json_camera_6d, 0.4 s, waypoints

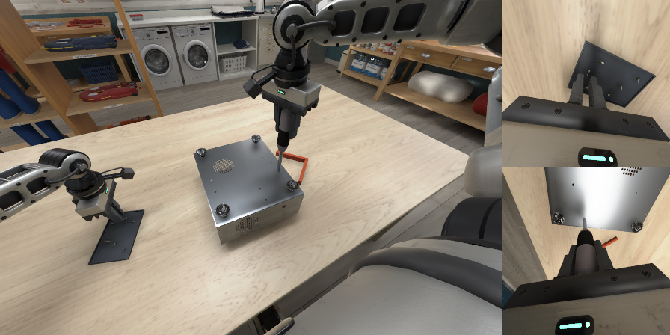R 85 -93 440, 9 63 77, -69 -52 50, 31. L -391 140 527, 0 71 71, 32 67 -67, 12. Base. Head -27 45. Camera 501, 0 -71 -71
{"right": {"position": [0.085, -0.093, 0.440], "rotation": [-0.720, 0.574, -0.390, -0.688, -0.522, 0.503], "gripper": 0.031}, "left": {"position": [-0.391, 0.140, 0.527], "rotation": [0.947, -0.225, 0.228, 0.320, 0.669, -0.670], "gripper": 0.012}, "base": [0.000, 0.000, 0.000], "head": [-0.479, 0.787]}

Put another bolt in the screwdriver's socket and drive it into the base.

{"right": {"position": [0.085, -0.088, 0.444], "rotation": [-0.719, 0.574, -0.391, -0.688, -0.515, 0.511], "gripper": 0.001}, "left": {"position": [-0.391, 0.145, 0.531], "rotation": [0.950, -0.220, 0.222, 0.312, 0.672, -0.672], "gripper": 0.012}, "base": [0.000, 0.000, 0.000], "head": [-0.478, 0.787]}
